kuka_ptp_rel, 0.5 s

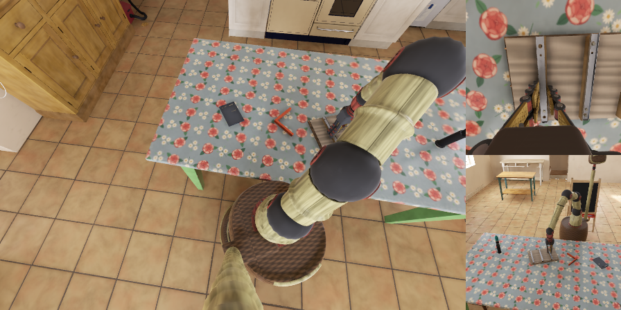R joints 58 20 37 86 0 37 -53, 332 -490 801, 0 -1 -100, -9 -100 1, 17. Torso joints 155. Base. Camera 31 166 1623, 38 -13 -91, -31 -95 0

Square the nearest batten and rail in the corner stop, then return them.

PTP_REL {A1 -0.15, A2 -1.09, A3 -0.71, A4 0.23, A5 0.01, A6 1.57, A7 0.14}
GRIP(0.0)
